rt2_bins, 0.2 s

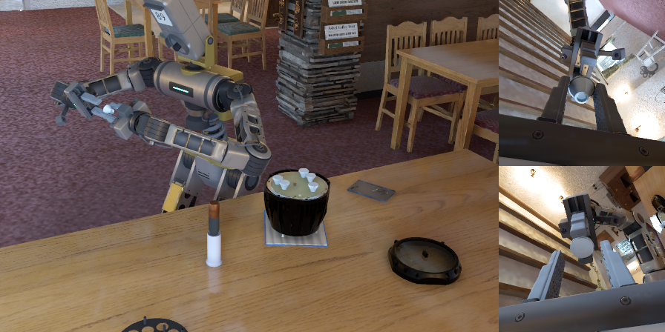R 451 23 390, 0 100 1, -50 1 -87, 46. L 449 61 390, 0 -100 0, 86 0 -50, 31. Base. Camera 1393 1399 991, -69 -58 -44, -65 76 2

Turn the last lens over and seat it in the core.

0 128 132 128 128 128 126 149 128 128 128 128 128 128 255 128 128 128
